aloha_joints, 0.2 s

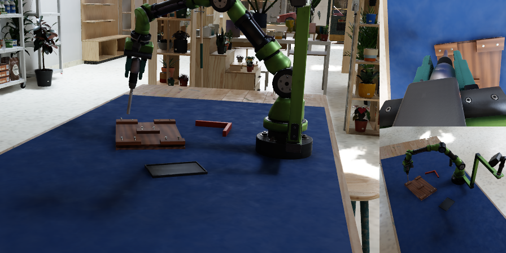R joints 3 36 -19 72 -12 67 30, 538 -173 188, 24 -18 -95, -91 -37 -16, 37. Camera -34 1545 434, 20 -95 -23, -98 -21 2
[0.060, 0.621, -0.337, 1.256, -0.212, 1.173, 0.528, 0.39]

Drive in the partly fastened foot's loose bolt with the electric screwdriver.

[0.014, 0.766, -0.389, 1.009, -0.338, 1.437, 0.556, 0.00]
